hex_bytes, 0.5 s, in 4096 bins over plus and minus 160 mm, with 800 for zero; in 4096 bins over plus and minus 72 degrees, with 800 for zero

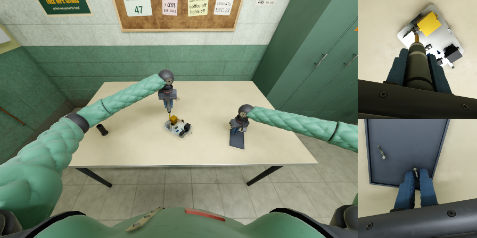R 406 715 523, -1 100 1, -100 -1 -8, 10. L -70 537 607, 0 100 3, 100 0 1, 29. Base. Head -1 47. Camera 732, 0 74 67, 100 0 0

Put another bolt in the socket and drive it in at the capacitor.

8037FA81180C80480EF04800800800800800800FF6800800800800800
